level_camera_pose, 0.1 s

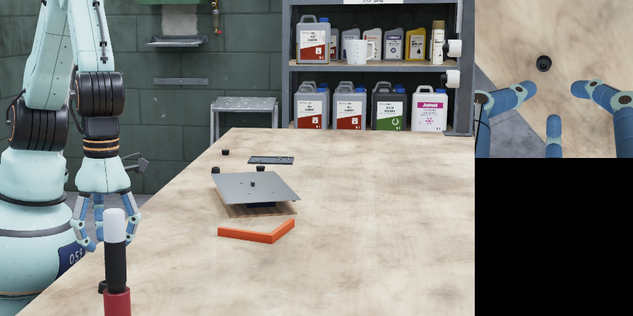R -233 379 1102, -2 100 0, 35 0 -94, 43, tips 0 -30 147, 26 15 147, -25 15 146. Base. Camera 1244, 0 21 98, 100 1 0
R442595525498600500535500406043t500500500i500500500m500500500 B500500500

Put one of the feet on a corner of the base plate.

R440604529499600500534500406044
